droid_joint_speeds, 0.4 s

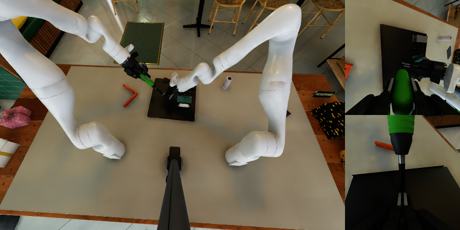R joints -2 58 -52 117 -44 -11 102, 421 75 63, 11 65 -75, 98 -18 -1, 2. L joints -22 28 -23 109 -30 54 23, 443 191 190, -6 -57 -82, -1 -82 57, 31. Camera -98 3 805, 45 2 -89, 5 -100 0

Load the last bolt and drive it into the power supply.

[0.00, 0.18, -0.33, 0.22, 0.01, -0.76, -0.09, 1.00, 0.00, 0.00, 0.00, 0.00, 0.00, 0.00, 0.00, 0.75]
